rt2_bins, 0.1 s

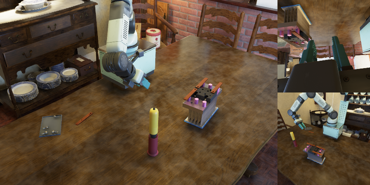R 349 -263 257, -2 68 -73, -99 -11 -8, 33. Camera 1024 -1010 877, -57 61 -55, 73 68 0

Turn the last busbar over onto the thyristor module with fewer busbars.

0 115 116 124 126 130 130 165
